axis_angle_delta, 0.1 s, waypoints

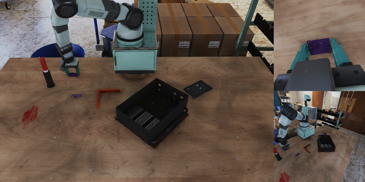R 36 -400 14, -18 0 -98, 2 100 0, 57. Camera 1176 1 897, -74 1 -67, 1 100 0

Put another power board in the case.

position: 0.0 0.0 0.0; gripper: 5.4
